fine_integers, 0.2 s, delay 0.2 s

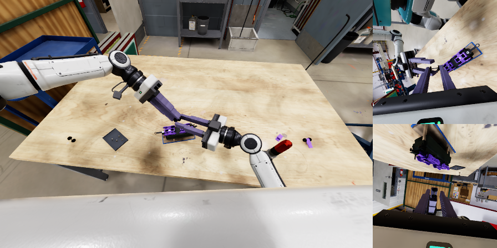R 432 9 172, 49 85 -17, -87 50 0, 33. L 448 35 182, -35 -66 -67, 33 58 -74, 32. Base. Head -2 56. Camera 141 -2 581, 56 -2 -83, -4 -100 0
43157,878,17220,-9072,15626,7595,3303,44842,3465,18202,-6877,-26201,11737,3226,0,0,0,-365,9781

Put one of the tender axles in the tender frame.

41048,-2632,18364,-9705,16104,7433,4903,45042,2474,17277,-9395,-26437,9930,2986,-3,2,-3,-363,9781
